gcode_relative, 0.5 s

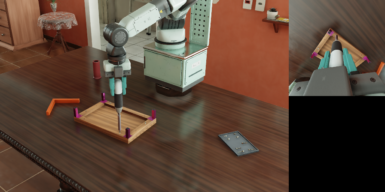R 527 120 224, 0 -1 -100, 80 -60 0, 33. Camera 1365 983 815, -67 -58 -46, -65 76 0

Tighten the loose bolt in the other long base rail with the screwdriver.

G91 G1 X0.1 Y1.1 Z-5.5 A0.0 B0.0 C0.0 S0.0
